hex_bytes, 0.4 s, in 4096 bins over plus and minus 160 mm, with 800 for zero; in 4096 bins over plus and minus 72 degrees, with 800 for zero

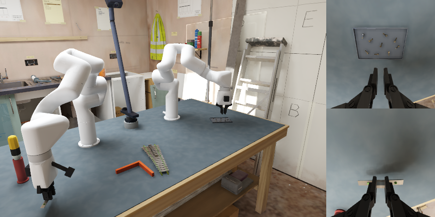R -445 551 694, 1 100 0, 4 0 -100, 17. L 422 518 1501, 0 100 0, 100 0 4, 13. Camera 613, -1 31 95, 100 2 0

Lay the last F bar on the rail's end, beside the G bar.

A0359270C7FA7FB6CCE737FF800800800800800DAD
